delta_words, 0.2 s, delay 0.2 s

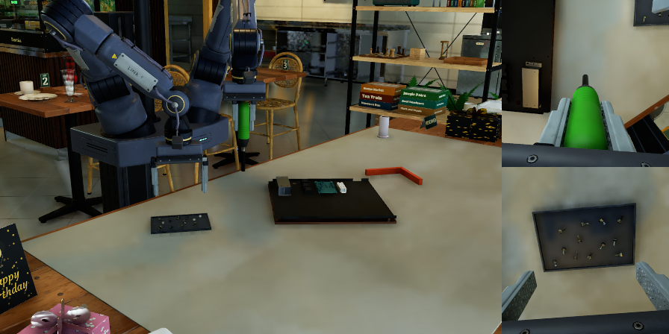R -176 456 1259, -1 100 0, -98 0 -19, 110. L -18 327 1406, -1 100 0, -100 -1 -6, 32. Base. Camera 546, 0 30 95, 100 -1 0

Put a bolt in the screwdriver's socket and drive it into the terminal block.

R right 0 L left 16 down 17 near 19 cw 3 close 31 B500500500
